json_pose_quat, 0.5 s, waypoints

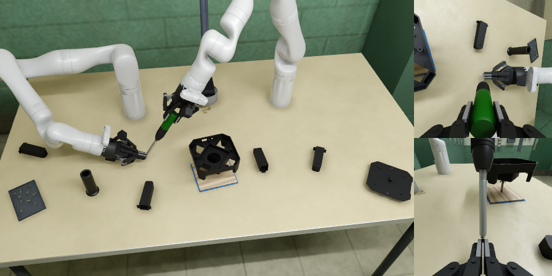R 356 -297 52, 0 88 -47, 100 0 0, 2. L 359 -160 245, -1 -50 -87, 1 -87 50, 31. Camera 1292 -143 1121, -68 7 -73, 12 99 -1
{"right": {"position": [0.356, -0.297, 0.052], "rotation": [0.364, -0.608, -0.604, -0.364], "gripper": 0.002}, "left": {"position": [0.359, -0.160, 0.245], "rotation": [0.258, 0.966, 0.002, -0.005], "gripper": 0.031}}

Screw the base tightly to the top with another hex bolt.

{"right": {"rotation": [0.365, -0.608, -0.604, -0.364], "gripper": 0.000}, "left": {"position": [0.359, -0.161, 0.243], "rotation": [0.259, 0.966, 0.002, -0.004], "gripper": 0.000}}
